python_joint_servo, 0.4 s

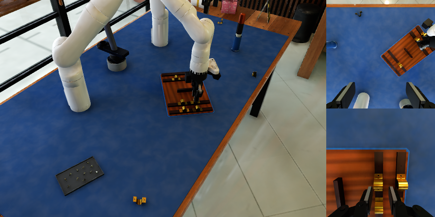R joints 50 47 27 89 -25 51 27, 496 -39 822, 0 0 -100, 65 -76 0, 30. L joints -4 11 -31 87 6 83 154, 415 198 1113, 0 0 -100, 0 -100 0, 85. Camera 875 -877 1617, -40 60 -70, 83 55 0
right.servo_j([0.865, 0.814, 0.473, 1.553, -0.439, 0.888, 0.471])
right.gripper.move(0.030)
left.servo_j([-0.078, 0.196, -0.533, 1.524, 0.100, 1.449, 2.683])
left.gripper.move(0.085)

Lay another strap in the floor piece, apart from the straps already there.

right.servo_j([0.763, 0.729, 0.479, 1.631, -0.401, 0.891, 0.565])
right.gripper.move(0.034)
